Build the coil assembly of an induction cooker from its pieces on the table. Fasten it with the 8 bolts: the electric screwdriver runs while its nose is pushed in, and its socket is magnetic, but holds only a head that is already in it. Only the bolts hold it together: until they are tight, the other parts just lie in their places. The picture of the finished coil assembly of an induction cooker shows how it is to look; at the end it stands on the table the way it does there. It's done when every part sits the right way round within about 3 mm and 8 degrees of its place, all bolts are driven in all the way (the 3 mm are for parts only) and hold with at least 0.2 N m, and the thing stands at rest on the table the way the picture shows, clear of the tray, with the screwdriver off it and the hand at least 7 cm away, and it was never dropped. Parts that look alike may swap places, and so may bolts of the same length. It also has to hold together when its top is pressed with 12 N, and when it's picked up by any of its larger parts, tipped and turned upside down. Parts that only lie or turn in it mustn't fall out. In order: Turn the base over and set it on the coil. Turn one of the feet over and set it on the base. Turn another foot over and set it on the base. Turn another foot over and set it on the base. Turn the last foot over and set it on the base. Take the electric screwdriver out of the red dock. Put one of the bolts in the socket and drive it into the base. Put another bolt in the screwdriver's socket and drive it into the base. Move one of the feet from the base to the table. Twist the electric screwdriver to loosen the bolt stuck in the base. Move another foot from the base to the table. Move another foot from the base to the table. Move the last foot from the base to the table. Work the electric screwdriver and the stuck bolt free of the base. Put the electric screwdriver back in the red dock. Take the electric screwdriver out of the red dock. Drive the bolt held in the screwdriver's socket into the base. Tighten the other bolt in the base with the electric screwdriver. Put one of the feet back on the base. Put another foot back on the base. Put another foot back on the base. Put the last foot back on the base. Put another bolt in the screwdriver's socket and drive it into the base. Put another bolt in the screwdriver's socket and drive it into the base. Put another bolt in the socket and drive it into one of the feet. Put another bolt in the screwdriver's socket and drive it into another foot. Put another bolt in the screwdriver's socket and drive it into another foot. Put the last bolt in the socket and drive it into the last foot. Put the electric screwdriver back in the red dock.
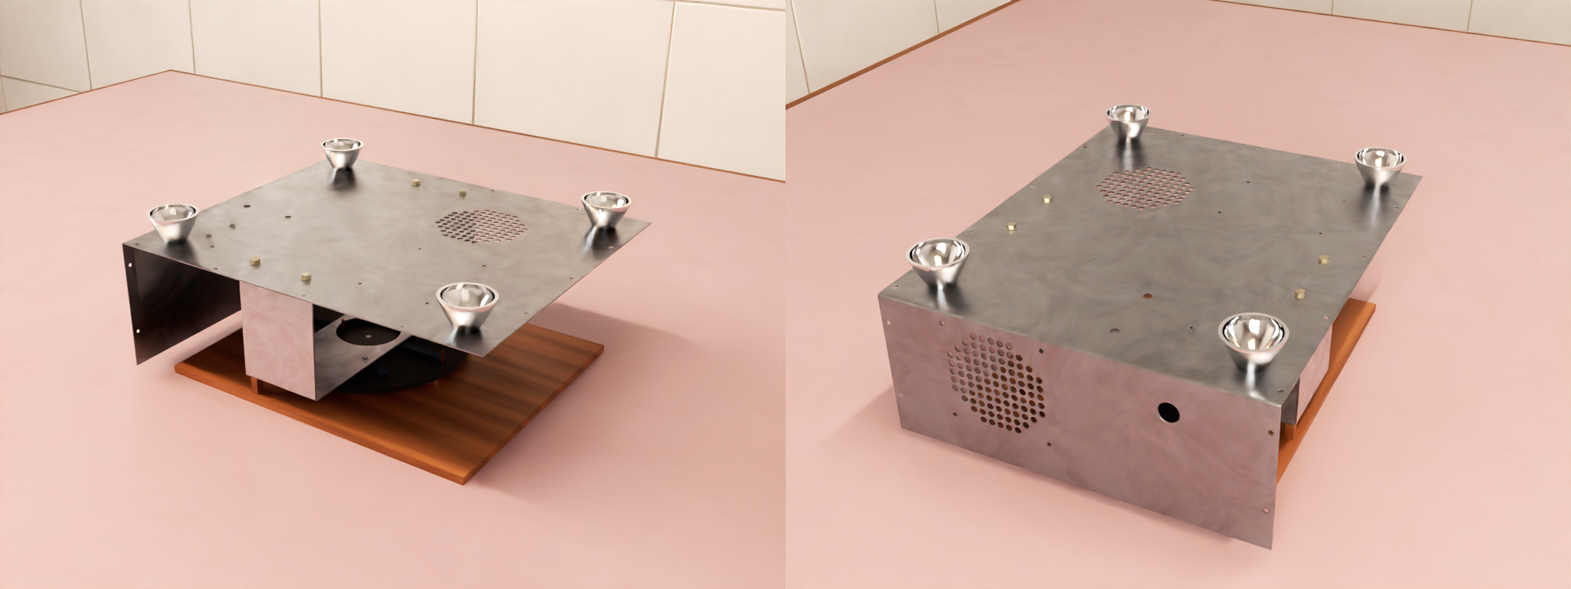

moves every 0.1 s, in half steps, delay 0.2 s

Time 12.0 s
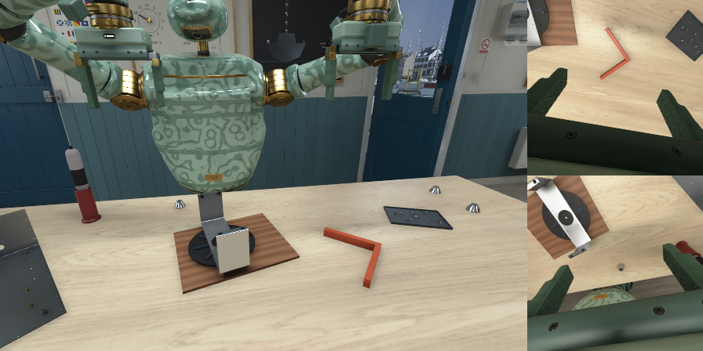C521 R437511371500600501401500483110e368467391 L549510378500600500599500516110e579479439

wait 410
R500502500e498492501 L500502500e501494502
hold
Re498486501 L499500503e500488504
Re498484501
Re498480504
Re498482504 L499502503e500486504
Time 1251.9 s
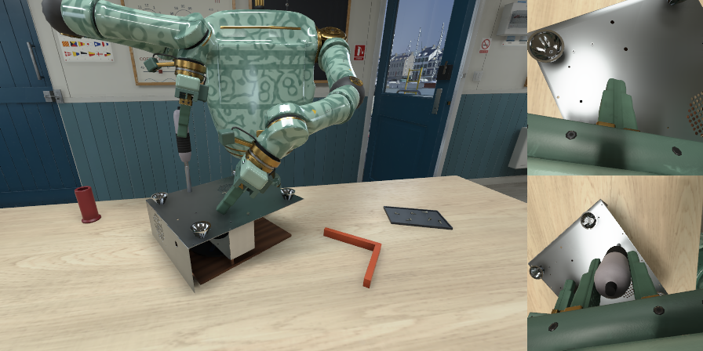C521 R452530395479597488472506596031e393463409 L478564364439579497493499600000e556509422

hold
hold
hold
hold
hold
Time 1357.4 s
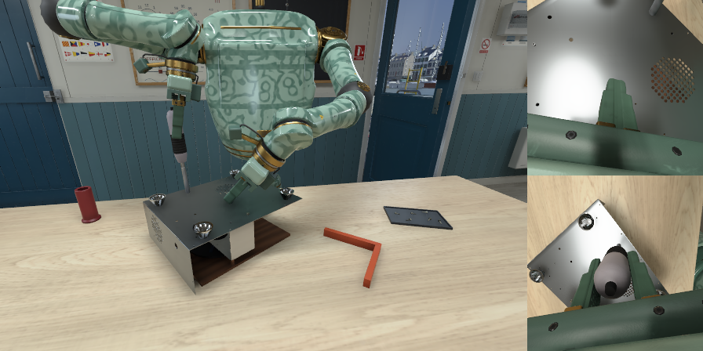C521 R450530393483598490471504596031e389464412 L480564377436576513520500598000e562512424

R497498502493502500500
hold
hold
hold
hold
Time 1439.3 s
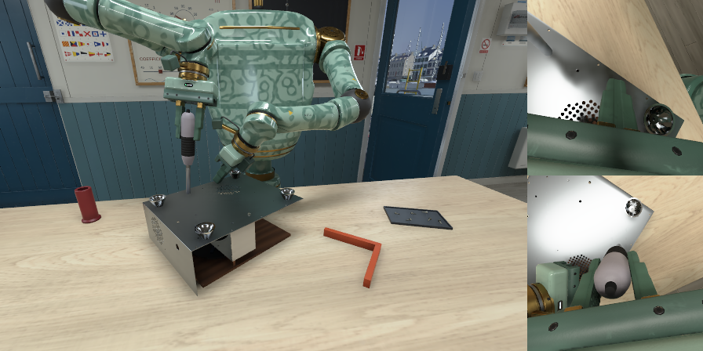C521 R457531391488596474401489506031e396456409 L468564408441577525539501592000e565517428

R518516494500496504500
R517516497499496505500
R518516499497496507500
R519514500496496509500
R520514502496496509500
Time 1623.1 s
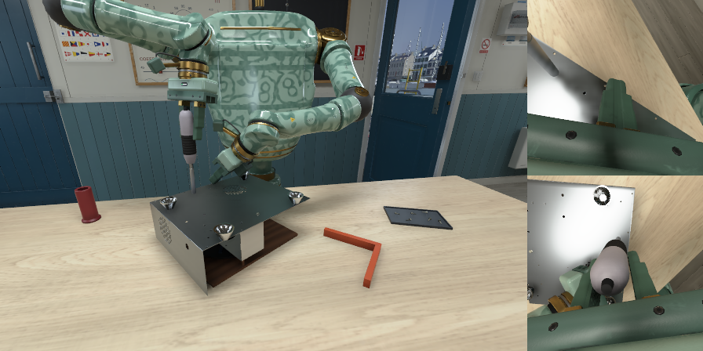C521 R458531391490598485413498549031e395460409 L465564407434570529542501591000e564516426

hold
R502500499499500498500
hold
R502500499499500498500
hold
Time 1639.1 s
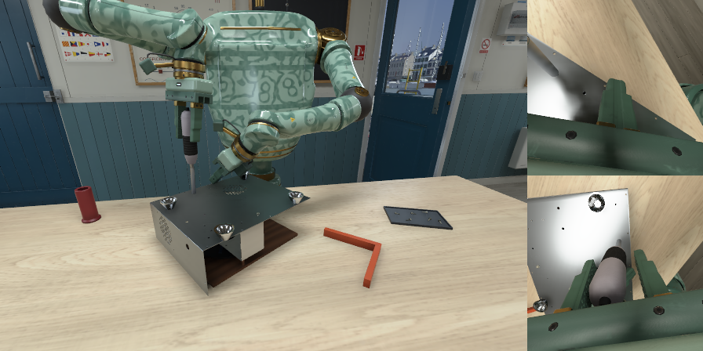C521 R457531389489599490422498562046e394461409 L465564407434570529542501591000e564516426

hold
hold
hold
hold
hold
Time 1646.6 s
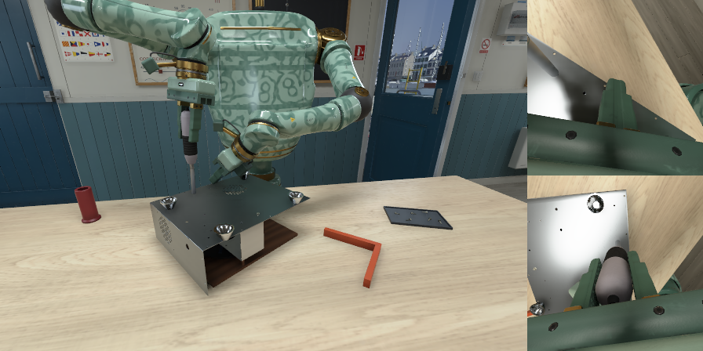C521 R458531388485599492422493562031e397460407 L465564407434570529542501591000e564516426

hold
hold
hold
hold
hold
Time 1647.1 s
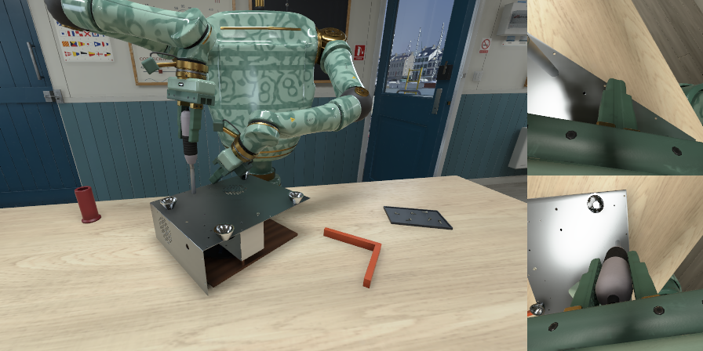C521 R458531388485599492422493562031e397460407 L465564407434570529542501591000e564516426

hold
hold
hold
hold
hold
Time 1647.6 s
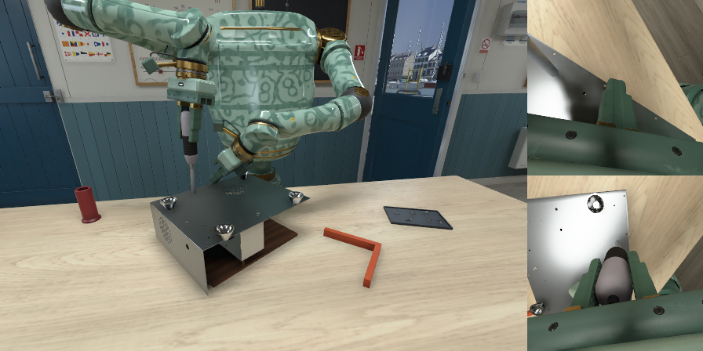C521 R458531388485599492422493562031e397460407 L465564407434570529542501591000e564516426

hold
hold
hold
hold
R499502498
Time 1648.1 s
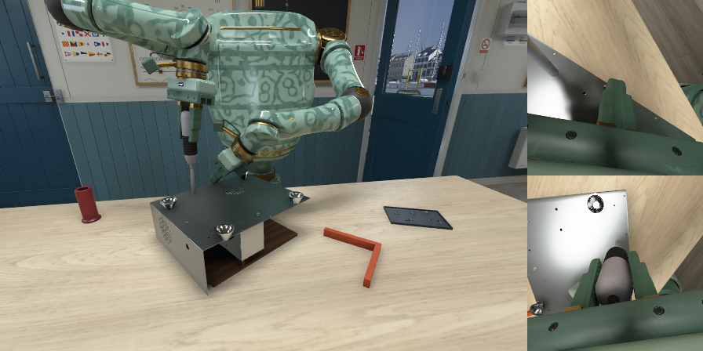C521 R458531388485599492422493562031e397460407 L465564407434570529542501591000e564516426

R499504498
R499506498 L504520502
R499508498
R501510497501500502500
R501510497
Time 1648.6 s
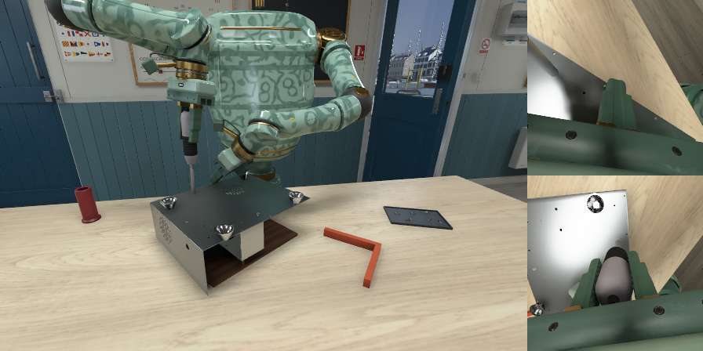C521 R458531388485599493422493562031e397460407 L465564407434570529542501591000e564516426

L501522502
R499508498
L504522502
hold
hold
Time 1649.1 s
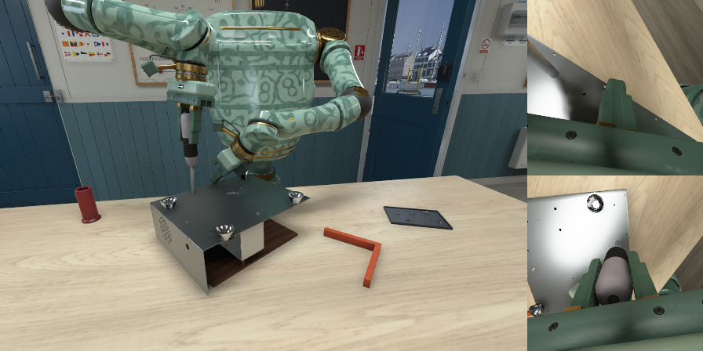C521 R458532388485599493422493562031e397461407 L465564407434569529542501591000e564516426

hold
hold
hold
hold
hold
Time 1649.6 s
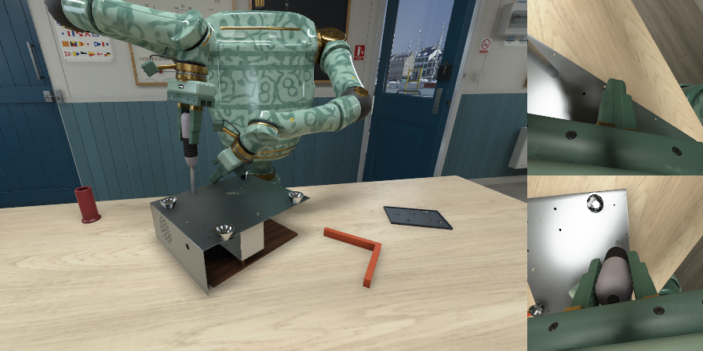C521 R458532388485599493422493562031e397461407 L465564407434569529541501591000e564516426

hold
hold
hold
R499508498500500500500
hold
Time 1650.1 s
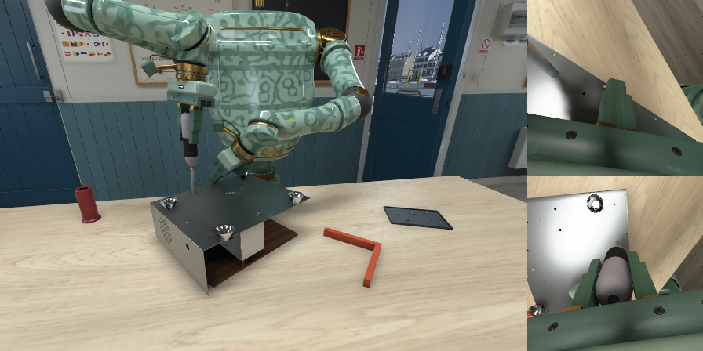C521 R458532388486599493422493562031e397461407 L465564407434569529541501591000e564516426

R499506498
R498506497502500499500
hold
hold
hold
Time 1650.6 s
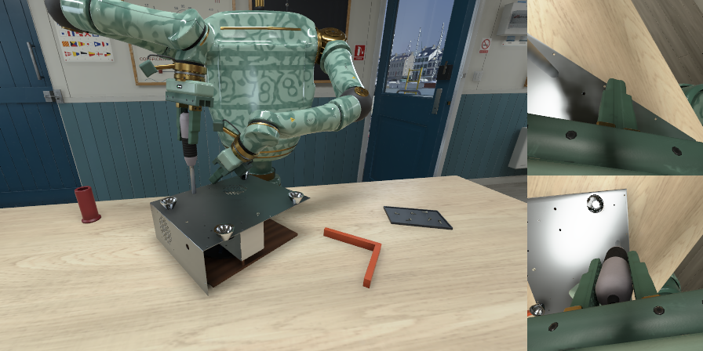C521 R458532388486599494422493562031e397461407 L465564407434569529541501591000e564516426

hold
hold
hold
hold
hold
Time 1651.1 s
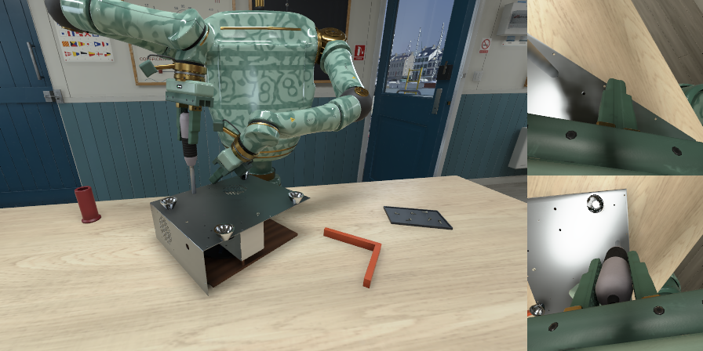C521 R458532388486599494422493562031e397461407 L465564407434569529541501591000e564516426

hold
hold
R499508498
R501508497503500501500
R501510497
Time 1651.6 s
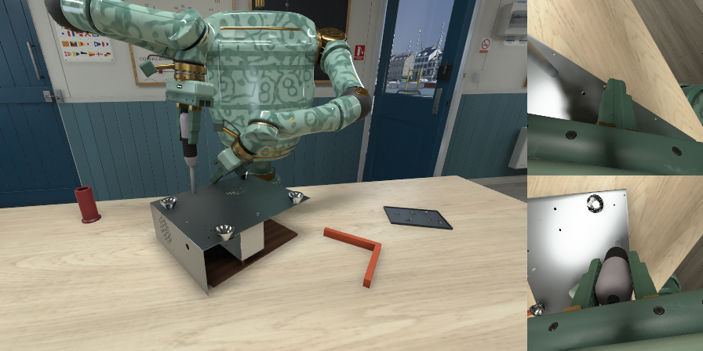C521 R458532388486599494422493562031e397461407 L465564407434569529541501591000e564516426

R501510497504500502500
R501510497
R501512497505500501500
R502512496 L504524502
hold
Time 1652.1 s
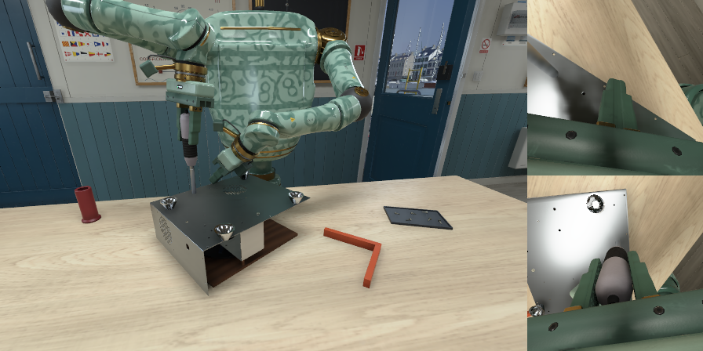C521 R458532387485599496422491562031e398461406 L465564407434570529541501591000e564516426

hold
hold
hold
hold
hold
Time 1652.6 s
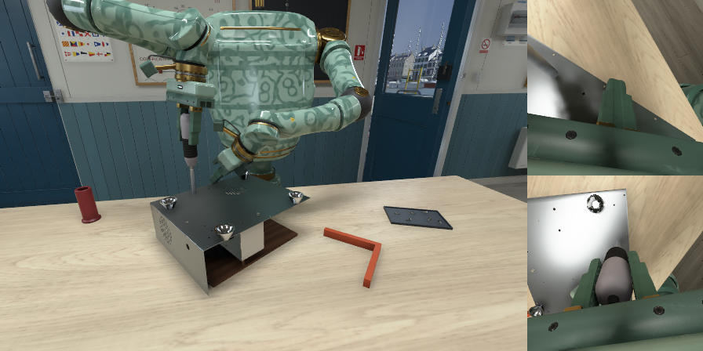C521 R458532387485599496422490562031e398461406 L465564407434569529541501591000e564516426

hold
hold
hold
hold
R501512497505500501500
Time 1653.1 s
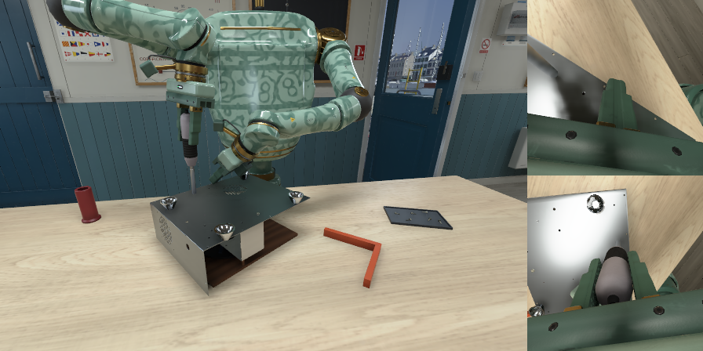C521 R458532387485599496422491562031e398461406 L465564407434569529541501591000e564516426

R501512495
R504512495
R503512493505500501500
R503512493
R503512493
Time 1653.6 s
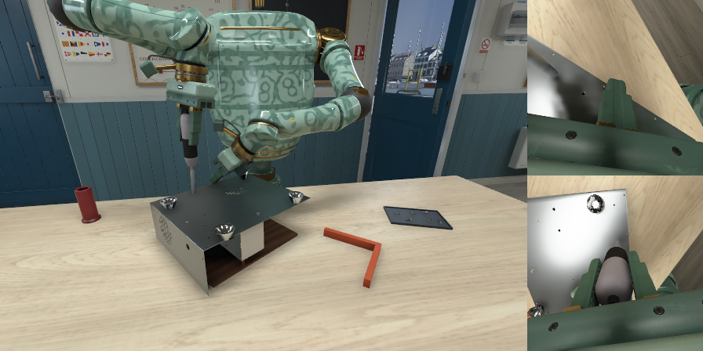C521 R458532386484599498422489562031e399461406 L465564407434570529541501591000e564516426

hold
hold
hold
hold
hold
